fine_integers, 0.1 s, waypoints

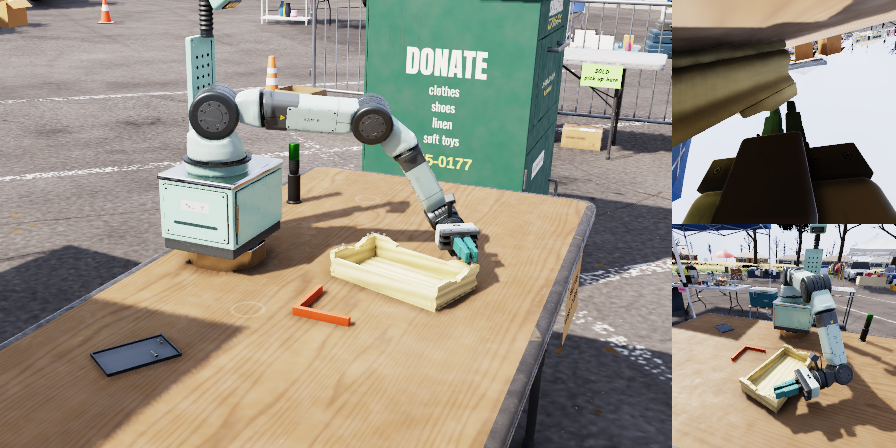R 607 76 84, 55 -83 -10, 83 55 0, 10. Camera 987 -1631 770, -37 87 -34, 92 39 2
60700,7592,8351,8167,15242,-7347,1013

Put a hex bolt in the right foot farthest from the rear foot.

60127,7689,9647,8176,15240,-7353,1013
